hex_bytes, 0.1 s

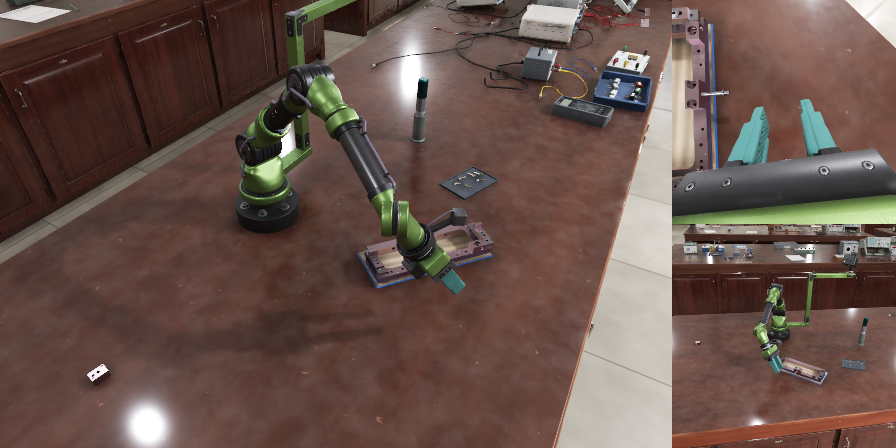R 209 694 671, 55 82 14, 40 -11 -91, 38. Camera 1572, -1 63 77, 100 2 0

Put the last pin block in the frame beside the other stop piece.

70E87276D8017987D8979
